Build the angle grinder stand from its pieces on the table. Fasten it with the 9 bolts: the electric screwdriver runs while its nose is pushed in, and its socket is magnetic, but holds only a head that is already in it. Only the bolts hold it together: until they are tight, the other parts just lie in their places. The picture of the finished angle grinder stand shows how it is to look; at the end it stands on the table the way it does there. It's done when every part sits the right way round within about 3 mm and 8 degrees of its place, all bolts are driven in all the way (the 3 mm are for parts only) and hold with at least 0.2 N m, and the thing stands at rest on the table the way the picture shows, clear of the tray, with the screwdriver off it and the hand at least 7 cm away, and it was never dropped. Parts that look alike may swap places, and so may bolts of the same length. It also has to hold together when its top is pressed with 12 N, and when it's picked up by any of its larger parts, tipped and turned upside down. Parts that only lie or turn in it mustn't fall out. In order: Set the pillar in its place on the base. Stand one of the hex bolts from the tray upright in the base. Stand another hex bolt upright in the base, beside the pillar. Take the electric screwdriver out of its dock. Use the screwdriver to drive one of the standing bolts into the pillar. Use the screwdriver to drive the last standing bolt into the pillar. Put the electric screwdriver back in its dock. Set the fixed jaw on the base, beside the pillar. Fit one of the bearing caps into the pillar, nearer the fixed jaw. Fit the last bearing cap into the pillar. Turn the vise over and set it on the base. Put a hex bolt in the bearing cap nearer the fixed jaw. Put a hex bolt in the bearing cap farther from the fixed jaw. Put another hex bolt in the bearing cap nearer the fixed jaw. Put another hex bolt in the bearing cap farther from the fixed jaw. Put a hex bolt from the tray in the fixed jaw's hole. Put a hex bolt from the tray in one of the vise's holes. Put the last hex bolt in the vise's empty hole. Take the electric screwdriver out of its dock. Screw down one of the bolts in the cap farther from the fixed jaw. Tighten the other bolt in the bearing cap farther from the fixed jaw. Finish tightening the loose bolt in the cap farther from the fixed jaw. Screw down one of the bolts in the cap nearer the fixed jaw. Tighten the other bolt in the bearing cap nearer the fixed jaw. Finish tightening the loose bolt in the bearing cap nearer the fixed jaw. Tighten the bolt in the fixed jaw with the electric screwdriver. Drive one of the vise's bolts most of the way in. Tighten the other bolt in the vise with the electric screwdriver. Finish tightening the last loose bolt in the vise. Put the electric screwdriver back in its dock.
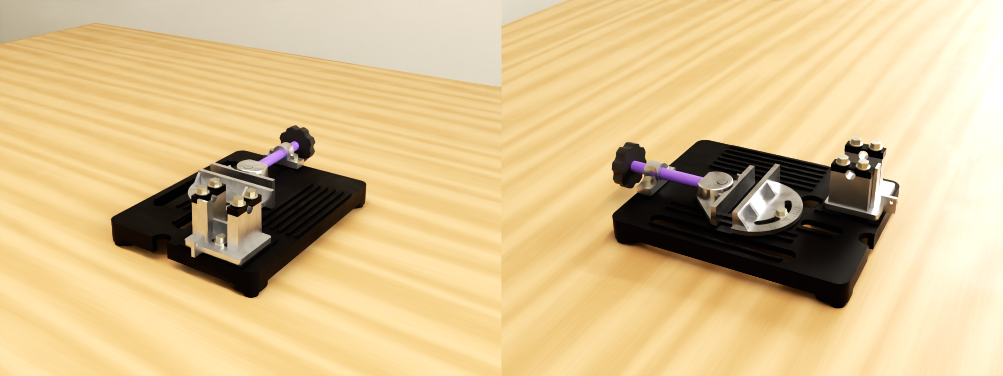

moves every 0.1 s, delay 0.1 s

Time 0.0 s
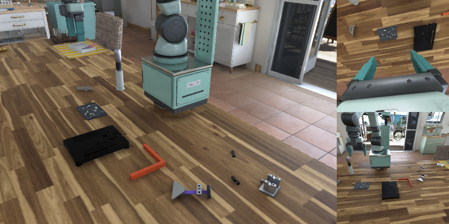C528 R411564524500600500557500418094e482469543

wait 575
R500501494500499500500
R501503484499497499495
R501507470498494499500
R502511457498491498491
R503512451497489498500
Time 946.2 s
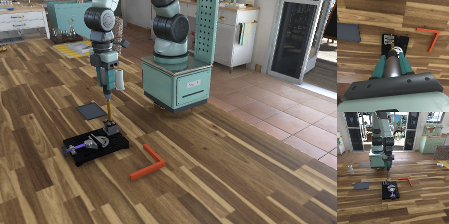C528 R446597478500600499577500437035e476475521

R498504499
hold
hold
R500499500
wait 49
R500500500
R499502500
R499504501
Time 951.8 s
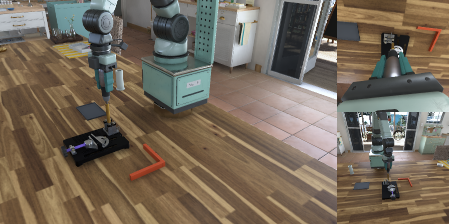C528 R445599477500600499577500437035e474476519

R499504501
R500504500
R500505500
hold
hold
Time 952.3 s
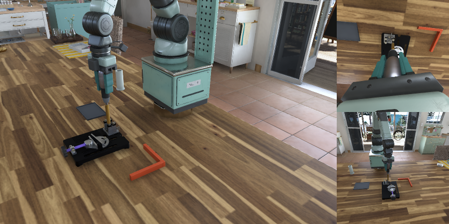C528 R444600477500600500577500436035e474477518

R501503500500500500500
R502504499
hold
hold
R500504499
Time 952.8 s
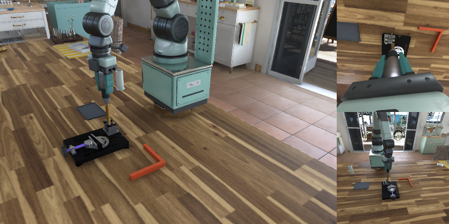C528 R445600478500600501577500436035e474477518

hold
hold
hold
R500502500
R500503500
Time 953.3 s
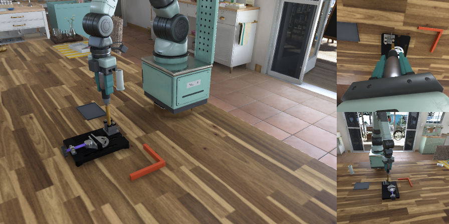C528 R445601477500600500577500436035e473477518

R500504500
hold
hold
R500503500
hold
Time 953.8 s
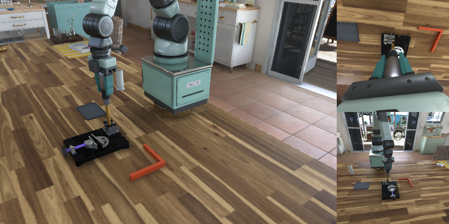C528 R445601477500600500577500436035e473477518

R500504500
hold
hold
R500503500
R500504500
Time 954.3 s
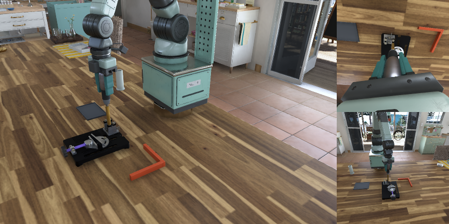C528 R445602477500600500577500436035e473477517

hold
hold
hold
hold
hold
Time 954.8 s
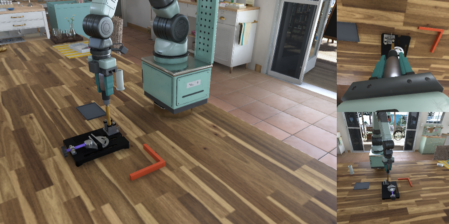C528 R445602477500600500577500436035e473478517

hold
hold
hold
hold
hold
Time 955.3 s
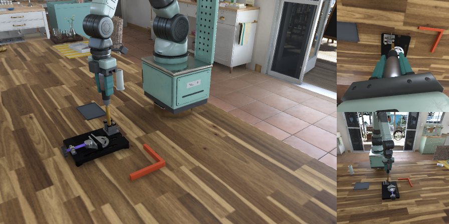C528 R445602477500600500577500436034e473478517

hold
R500504500
hold
hold
R500504500
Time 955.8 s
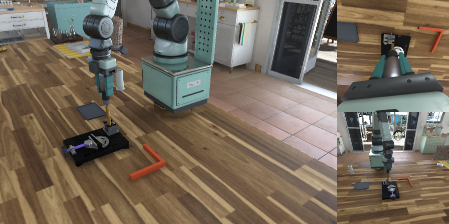C528 R445602477500600500577500436034e472478517

hold
hold
hold
hold
hold
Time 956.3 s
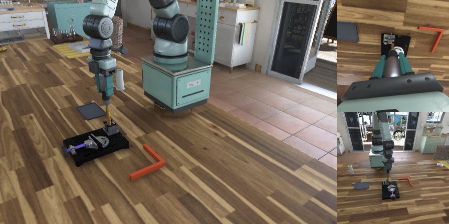C528 R445602477500600500577500436034e472478517

hold
hold
hold
hold
hold
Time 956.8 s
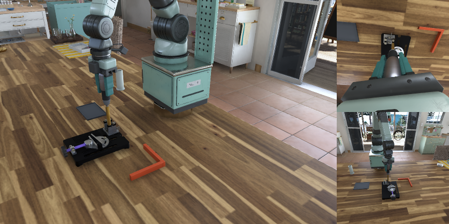C528 R445602477500600500577500436034e472478517

hold
hold
hold
hold
hold
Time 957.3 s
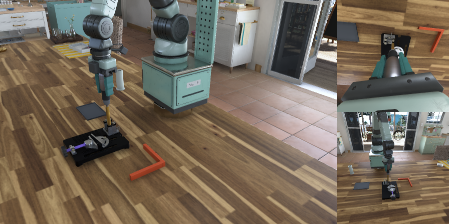C528 R445602477500600500577500436034e472478517

hold
hold
hold
hold
hold
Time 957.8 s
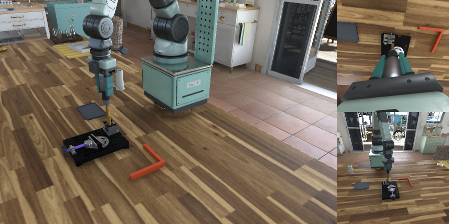C528 R445602477500600500577500436034e472478517

hold
hold
hold
hold
hold
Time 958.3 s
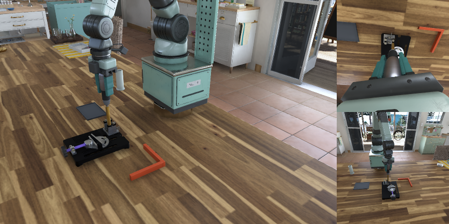C528 R445602477500600500577500436034e472478517

hold
hold
hold
hold
hold
hold
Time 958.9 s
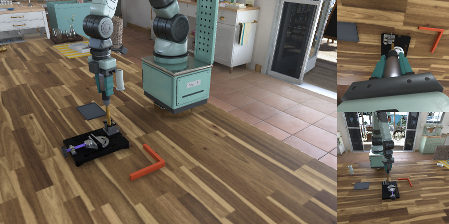C528 R445602477500600500577500436034e472478517

hold
hold
hold
hold
hold
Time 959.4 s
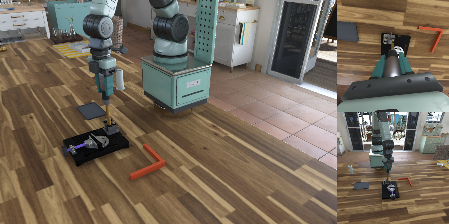C528 R445602477500600500577500436034e472478517

hold
hold
R500498501
R499492500
R499489497
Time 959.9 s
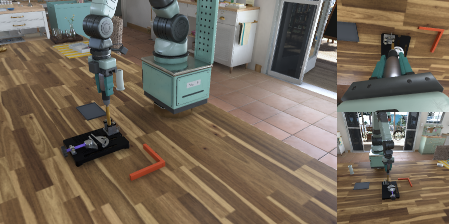C528 R445601477500600500577500436034e473477518

R498488492
R496491481500498501500
R494496471500496500500
R494500469500496500500
R495501472500497500500
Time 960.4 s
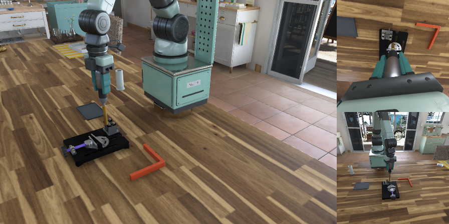C528 R443598470500600500579500438034e473478516

R497505481500498500500
R498511491
R498515497
R498515499
R499511500
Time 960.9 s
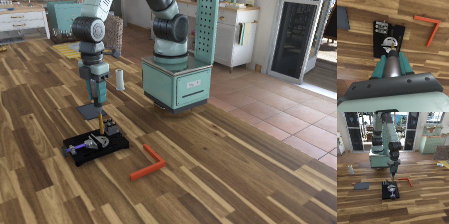C528 R441602462500600500581500441034e469483509

R500503500500499500500
hold
R500499500
hold
hold
hold
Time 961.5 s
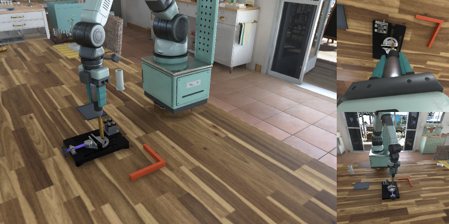C528 R441605462500600500581500442034e468484508

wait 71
R501500501
R502502505
R503504508
R503506508
R502507505
R501506502
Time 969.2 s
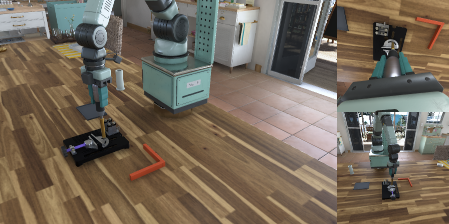C528 R442607464500600500581500442034e468484508

R501504500
R501505500
R501506501
hold
R501504500
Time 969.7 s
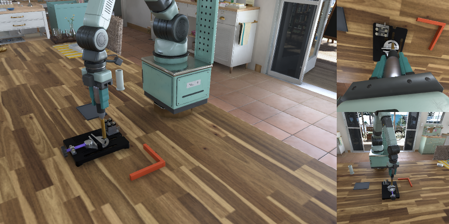C528 R442609465500600500581500442034e468485507

R501503499
R501502499
R502502498
R502503498
hold
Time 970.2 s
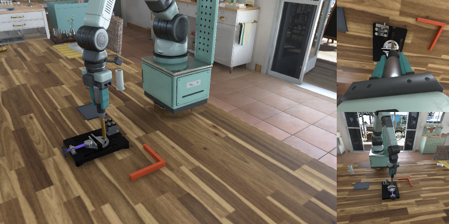C528 R443608464500600500581500442034e468485507

hold
hold
hold
hold
hold
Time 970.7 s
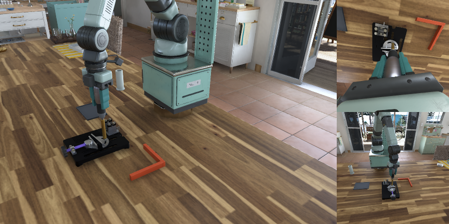C528 R443608464500600500581500442034e468485507

hold
hold
hold
hold
R501503500
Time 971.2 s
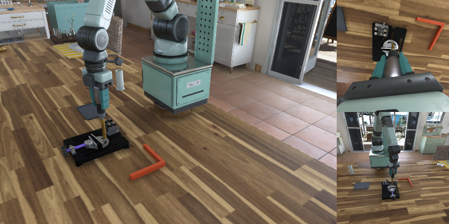C528 R443608464500600500581500442034e468485507

hold
R502502501
R502503502
hold
hold
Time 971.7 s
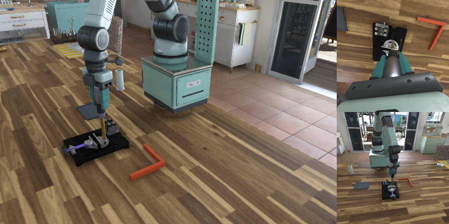C528 R443608464499600500581501442034e468485507

R501502499
hold
hold
R500503500
hold
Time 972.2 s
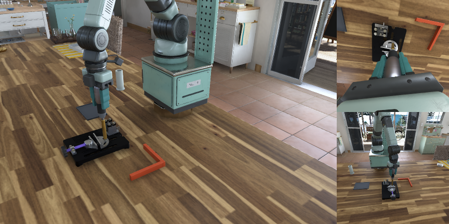C528 R443609464500600500581500442034e468485507

hold
Re503501496
hold
hold
hold
hold
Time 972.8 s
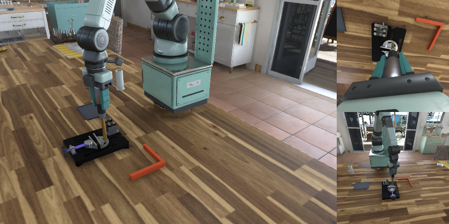C528 R443609463500600500581499442034e468485506

R499502501
hold
R500503501
hold
hold
hold
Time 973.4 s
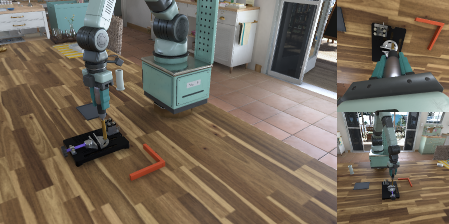C528 R443609463500600500581500442034e468485506

R499503502
hold
hold
R500502501
hold
hold
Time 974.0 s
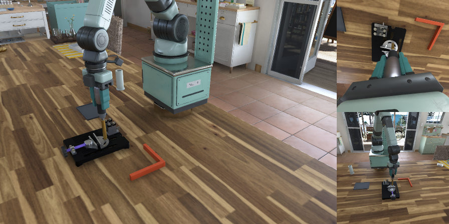C528 R443609464500600499581499442034e468485506

R499503501
hold
hold
hold
hold
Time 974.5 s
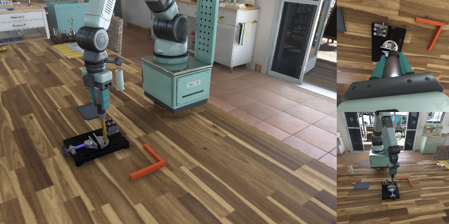C528 R443609464501600500581499442034e468485506

R499502502
R499501502
R499501502501496500500
R499501502501488501500
R499502502501482501500
R499502501501480501500
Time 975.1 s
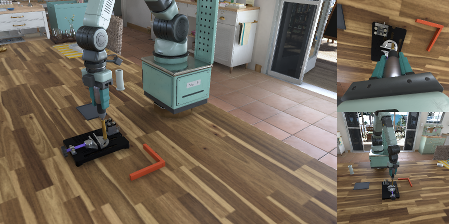C528 R443608464500600499587499451034e467485508

R499501501501481500500
R499501501501481501500
R499501501501481501500
R500501501500480501500
R499502501500485501500
